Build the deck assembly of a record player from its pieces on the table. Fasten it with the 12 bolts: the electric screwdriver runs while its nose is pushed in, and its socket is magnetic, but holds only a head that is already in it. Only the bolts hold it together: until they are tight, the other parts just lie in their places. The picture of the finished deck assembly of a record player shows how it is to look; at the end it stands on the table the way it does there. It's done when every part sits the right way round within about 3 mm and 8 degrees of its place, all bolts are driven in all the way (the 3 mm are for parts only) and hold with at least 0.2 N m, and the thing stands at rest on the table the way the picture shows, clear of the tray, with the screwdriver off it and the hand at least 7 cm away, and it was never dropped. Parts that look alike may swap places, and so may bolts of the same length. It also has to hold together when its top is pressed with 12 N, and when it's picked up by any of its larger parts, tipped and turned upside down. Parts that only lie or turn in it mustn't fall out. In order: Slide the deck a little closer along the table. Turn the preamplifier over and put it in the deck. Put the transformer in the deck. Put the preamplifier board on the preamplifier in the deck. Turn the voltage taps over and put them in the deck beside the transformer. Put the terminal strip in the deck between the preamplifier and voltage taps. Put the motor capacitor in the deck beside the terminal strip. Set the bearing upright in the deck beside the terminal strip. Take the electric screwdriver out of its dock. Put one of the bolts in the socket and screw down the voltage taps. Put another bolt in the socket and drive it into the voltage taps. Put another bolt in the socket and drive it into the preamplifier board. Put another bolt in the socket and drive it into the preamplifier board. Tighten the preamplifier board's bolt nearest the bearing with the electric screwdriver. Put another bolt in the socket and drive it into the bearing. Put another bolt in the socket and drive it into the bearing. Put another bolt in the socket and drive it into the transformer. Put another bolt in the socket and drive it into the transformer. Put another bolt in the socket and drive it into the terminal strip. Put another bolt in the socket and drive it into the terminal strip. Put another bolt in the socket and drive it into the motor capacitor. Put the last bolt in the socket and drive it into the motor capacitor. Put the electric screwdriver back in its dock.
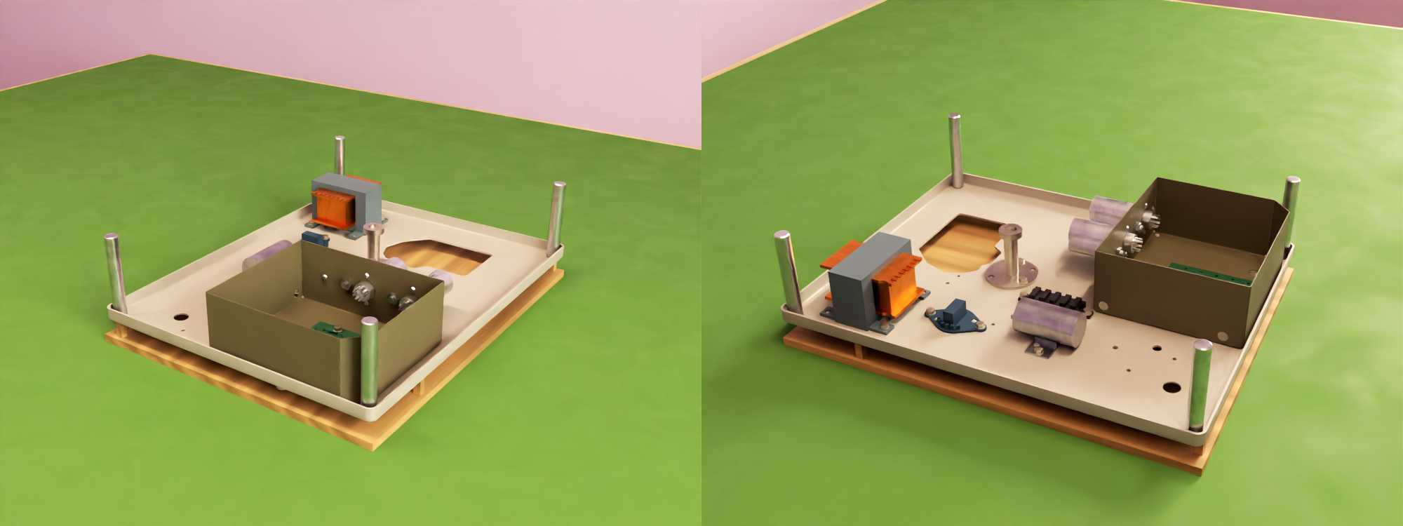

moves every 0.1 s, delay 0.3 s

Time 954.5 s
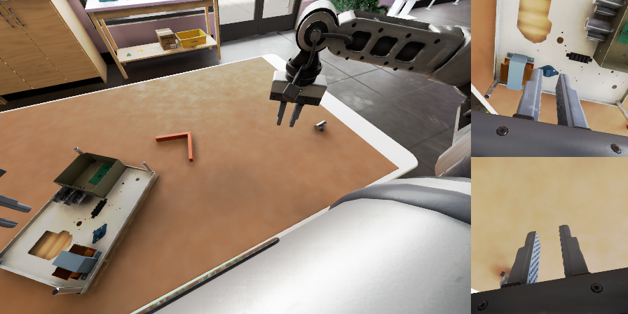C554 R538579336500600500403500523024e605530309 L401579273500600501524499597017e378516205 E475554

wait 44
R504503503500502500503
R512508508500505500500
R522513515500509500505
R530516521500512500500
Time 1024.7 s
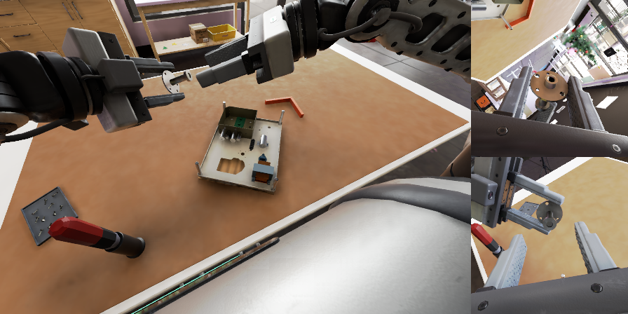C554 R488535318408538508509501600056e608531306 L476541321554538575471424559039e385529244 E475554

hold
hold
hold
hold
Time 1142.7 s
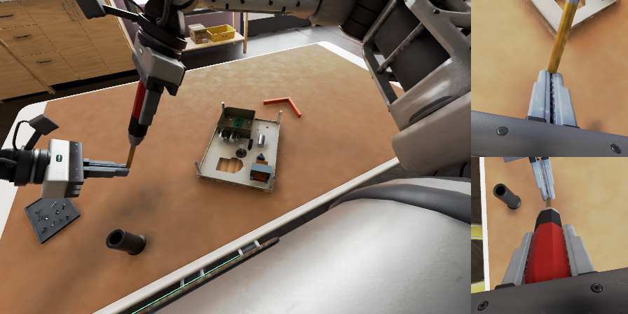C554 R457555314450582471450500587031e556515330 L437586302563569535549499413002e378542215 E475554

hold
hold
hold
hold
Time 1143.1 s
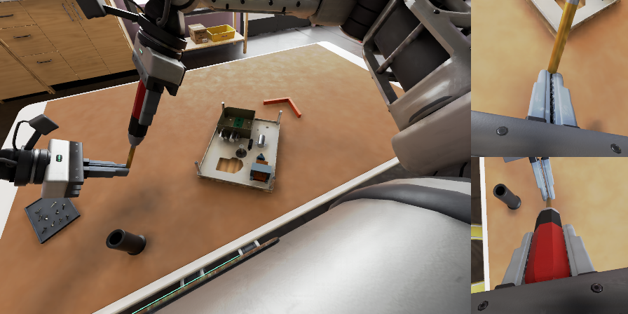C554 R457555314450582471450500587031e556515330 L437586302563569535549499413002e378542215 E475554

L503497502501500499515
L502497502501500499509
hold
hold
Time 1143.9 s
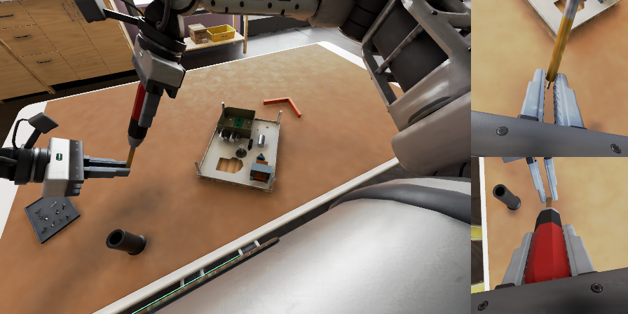C554 R457556314450582471450500587031e556515330 L437585302564568535549499413011e378542215 E475554

R534497510503500494500 L463510494491488507500
R543499511505500492500 L456517494487484509500
R549499510506500490500 L453519494485483509500
R552499510507500488500e530489490 L451520495485482510500
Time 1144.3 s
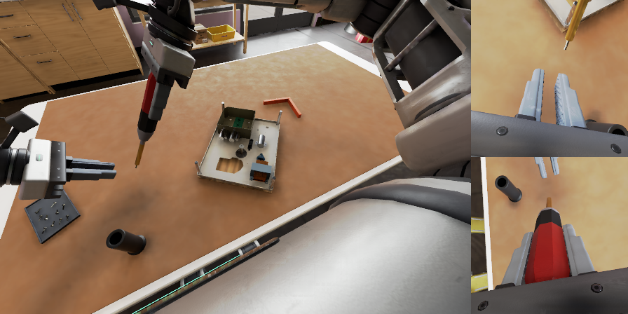C554 R466553317454585473450501587031e563513329 L426585300556574536558496418014e377539211 E475554

R553500510507500486500 L451521496485482510500
R552499508508500486500 L452521496485482510500
R551499507508500486500 L452519495486482510504
R550500509507500486500 L451519493486482511500e500497511
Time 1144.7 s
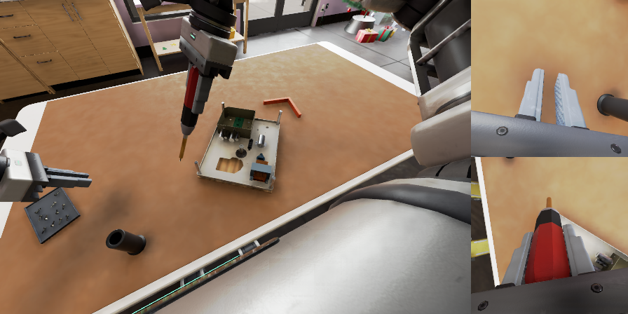C554 R490553321472594483450501587031e575510325 L403595298534590529580489441014e377538210 E475554

R550503512507500487500 L451519493485482510497
R549509513506500489500 L452518494485482510500
R546515511505499490500 L455518494486483510500
R536521507504500493500 L462519494488486509500
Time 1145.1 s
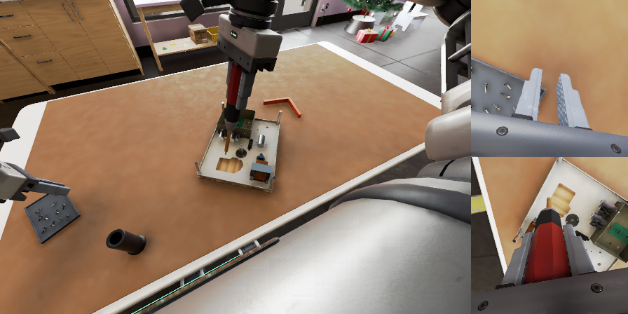C554 R509554325489599492451501587031e586509321 L385602296516597517593491463015e377538215 E475554

R525526504503500495500e516510491 L470522494491489507500
R514528502 L482523496495494504500
R507527500 L492520498498497502500
R502525498 L498512499
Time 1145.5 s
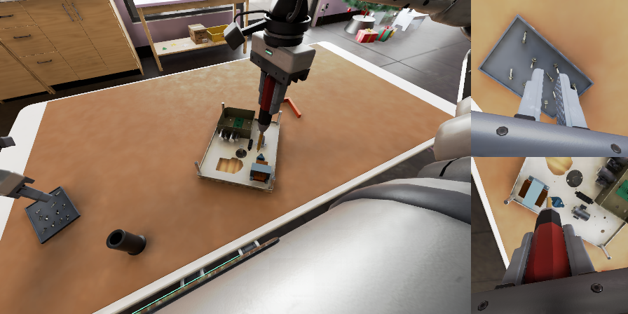C554 R524563328499600498450501587031e595513316 L369610293502600502599498485015e378540223 E475554

R501522499
R500513499
L500500500
hold
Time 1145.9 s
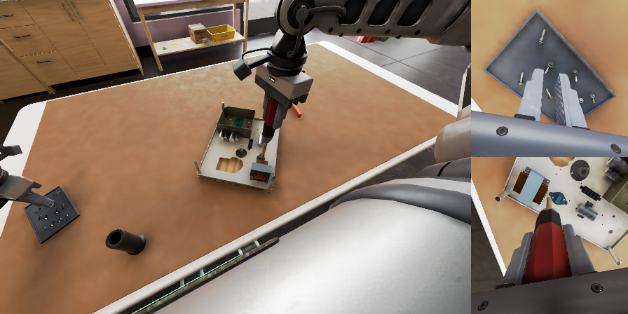C554 R526573328500600499450501587031e597517315 L367615293500600500599500488015e379542224 E475554

hold
hold
hold
hold
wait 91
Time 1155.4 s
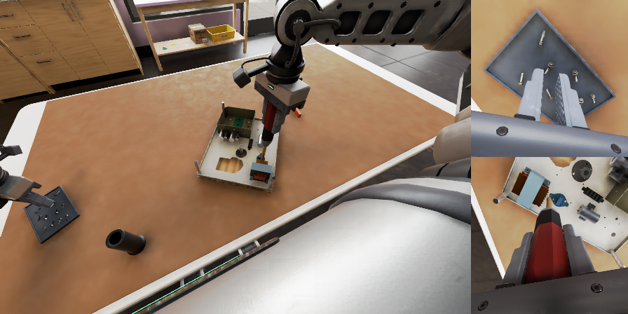C554 R526575328500600499450501587031e597518316 L367616293500600500599500487015e379542224 E475554

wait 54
L500502500500504500496
R499501501 L498506500500511500500
R498503502499500499500 L497510499500515500500
R497503502 L498510499500513500500
R498502501 L499509499500509500500
L500507499
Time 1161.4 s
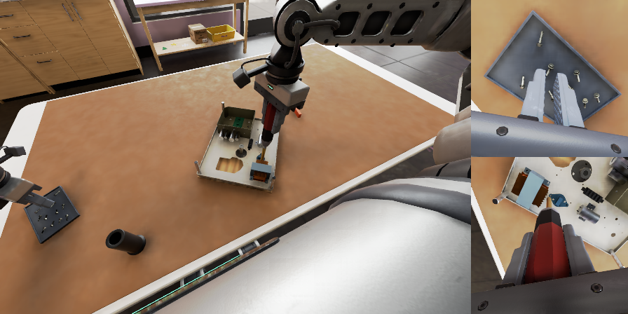C554 R526575328500600498450502587031e596518316 L366618293500600500597500475011e379543225 E475554

R500500500 L500505499500501500503
R500501500 L500503500
R500502500 L500501500500500500486
R500504500
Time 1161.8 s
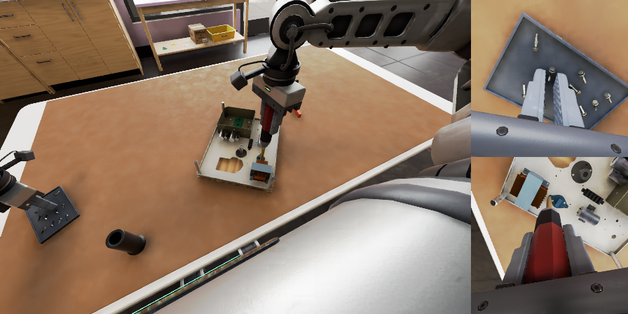C554 R525576328501600498450502587031e596518317 L366621292500600500594500467014e380544225 E475554

R500504500
hold
hold
hold
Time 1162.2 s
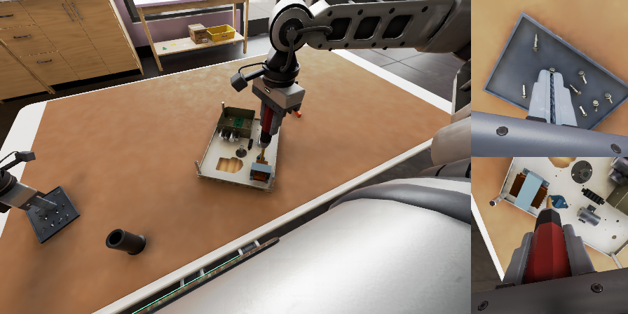C554 R525577328501600498450502587031e596518317 L366621292500600500594500467002e380544225 E475554

hold
R500502499
hold
hold
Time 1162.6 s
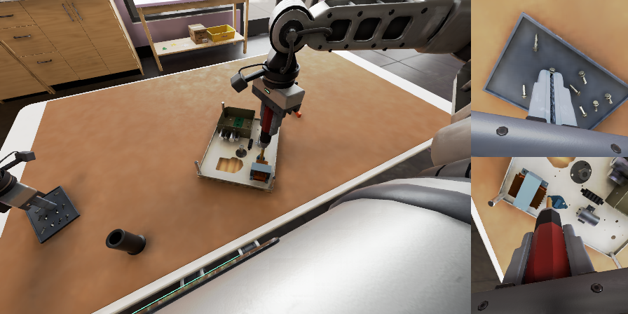C554 R525578328500600498450502587031e596519317 L366621292500600500594500467002e380544225 E475554

hold
hold
hold
hold
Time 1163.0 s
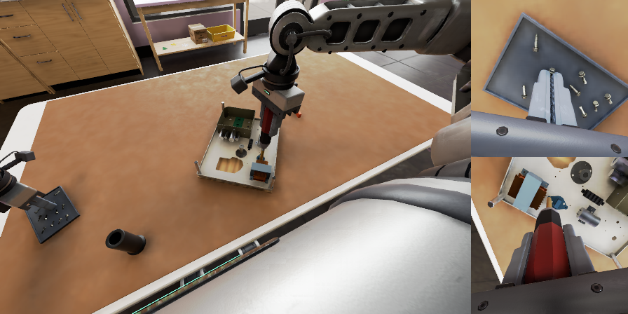C554 R525578328500600498450502587031e596519317 L366621292500600500594500467002e380544225 E475554

hold
hold
hold
hold
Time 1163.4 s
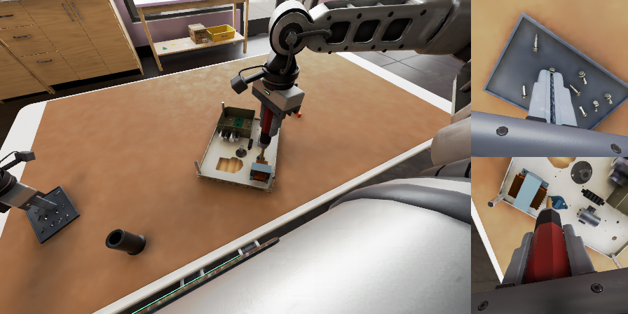C554 R525578328500600498450502587031e596519317 L366621292500600500594500467002e380544225 E475554

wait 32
R500502500 L500496500
R500506500 L500489499500500499500
R500506499 L506483501502502498500e497490494
R500506498 L513483503504504497500
R501506499 L524484504507507495500
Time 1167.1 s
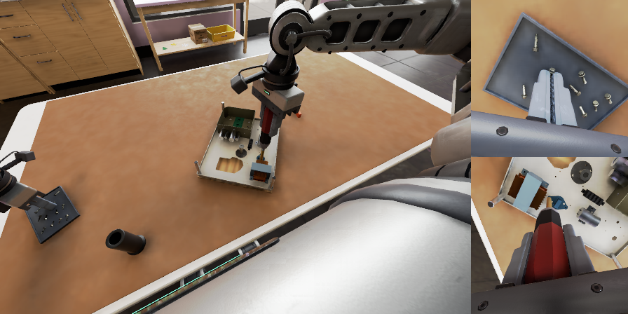C554 R525579329500600498450502587031e596519317 L366619292501600500594499467002e380543225 E475554

R501505499 L534484506509510492500
L539484506510511491500
L540484507511511490500
L542484507511512490500
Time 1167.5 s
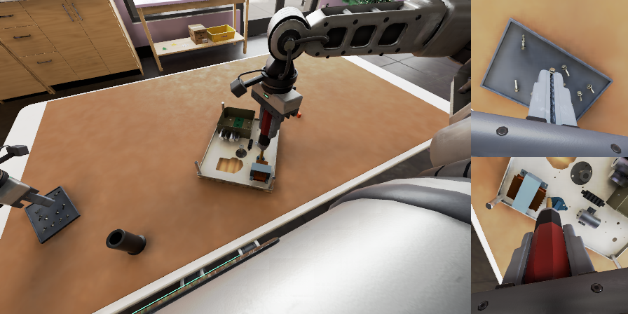C554 R525580329500600499450501587031e596519317 L373613293506600507591497459002e378540219 E475554

L543484507511512490500
R501505499 L543484506511512490500
L543484506511512490500
L542484506511511491500
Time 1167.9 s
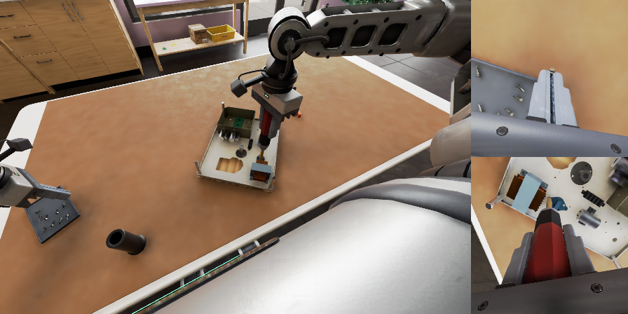C554 R525580329500600499450501587031e596519317 L393605297524595522581493442002e378540214 E475554

L541483506511511491500
R501505499 L541483506511512490500
L541482505511512490500e500501500
R501505499 L540482505511512491500
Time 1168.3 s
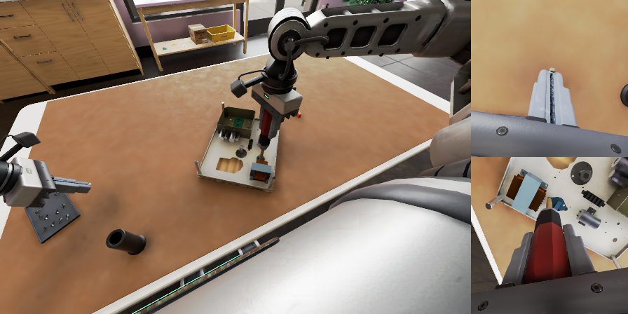C554 R525580329500600499450501587031e596519317 L409599299539587530570493429002e378540211 E475554

L537483504511511491500
R501505499 L530487504509509492500
L521492503506506495500
L512495502503503497500
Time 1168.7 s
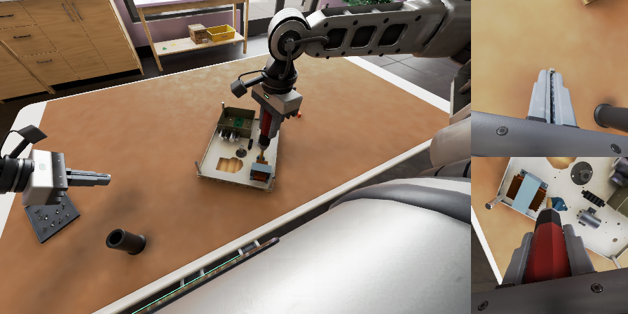C554 R525580329500600499450501587031e596519317 L426591301556575535556497417002e378541212 E475554

R501506499
hold
R500506499 L500501501500500500500
hold
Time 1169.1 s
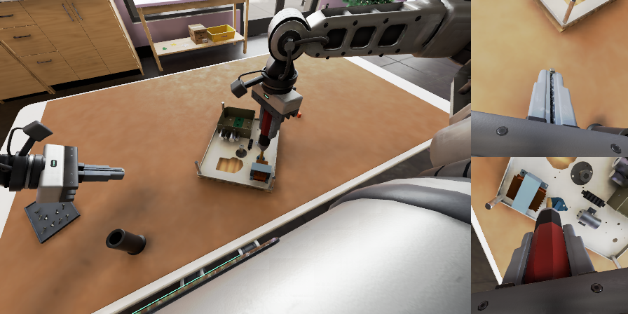C554 R525581329500600499450501587031e596520317 L434588301564568536549500413002e378543213 E475554

R501506500 L500500500
hold
R501506499
hold
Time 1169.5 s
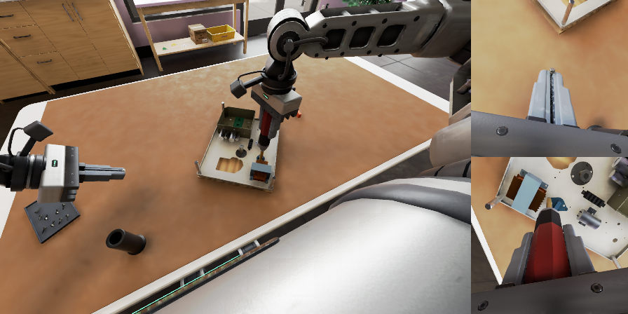C554 R525581329501600499450502587031e595520317 L434588301564568536549500413002e378543213 E475554

R501506499
hold
R501506499
hold
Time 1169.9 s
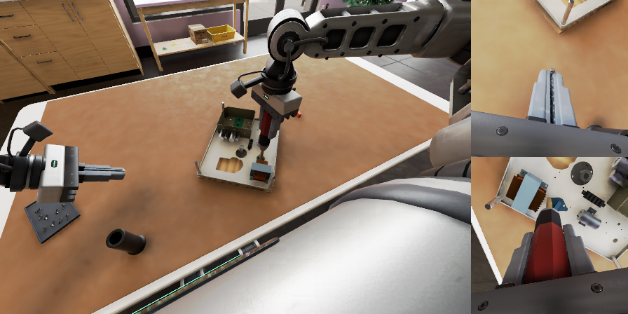C554 R525581329501600499450502587031e595520317 L434588301564568536549500413002e378543213 E475554

hold
R501507498
hold
hold
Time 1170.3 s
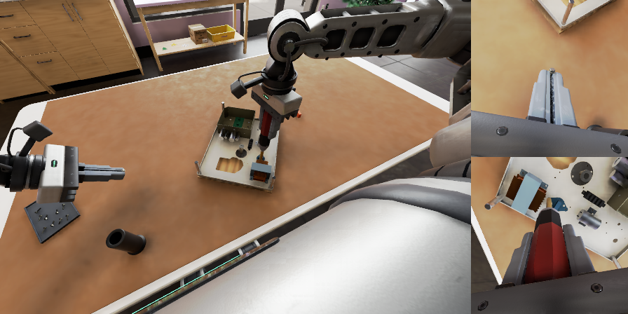C554 R525581329500600499450501587031e595520317 L434588301564568536549500413002e378543213 E475554

hold
R501507499
hold
hold
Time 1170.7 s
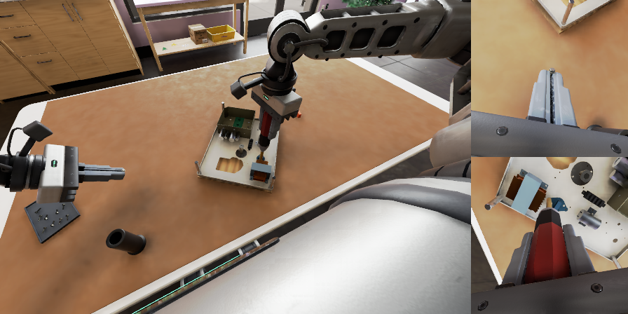C554 R525581329500600499450501587031e596520317 L434588301564568536549500413002e378543213 E475554

R501507499
hold
hold
hold
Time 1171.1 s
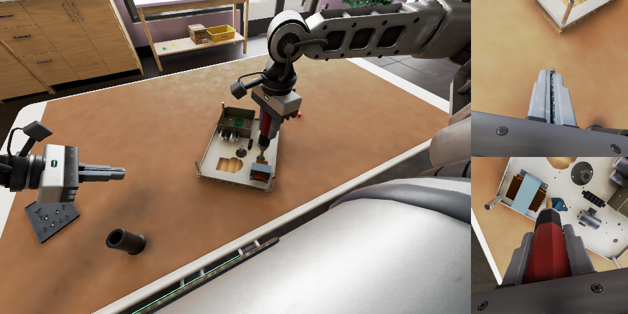C554 R525581329500600499450501587031e596520317 L434588301564568536549500413002e378543213 E475554

hold
hold
hold
hold
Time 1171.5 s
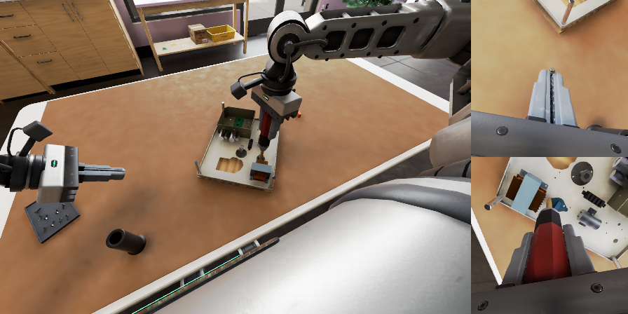C554 R525581329501600499450501587031e595520317 L434588301564568536549500413002e378543213 E475554

hold
hold
hold
hold
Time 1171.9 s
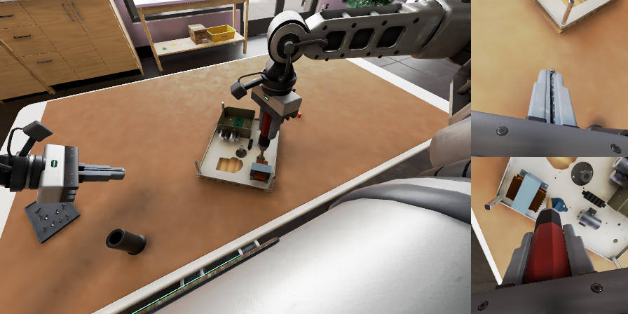C554 R525581329500600499450501587031e596520317 L434588301564568536549500413002e378543213 E475554

hold
hold
hold
hold
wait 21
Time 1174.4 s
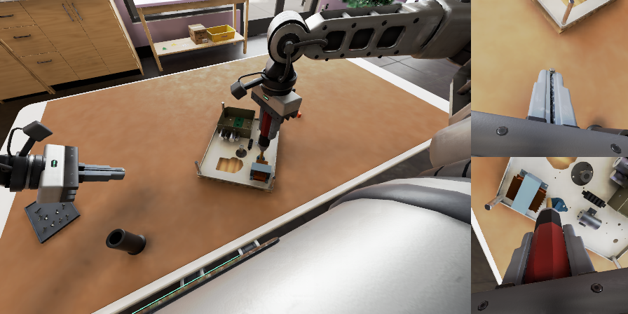C554 R525581329500600499450501587031e596520317 L434588301564568536549500413002e378543213 E475554

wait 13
R501504499
R501499499
R501493498e501495499
R501488498
R502479498 L500500500
R501468499
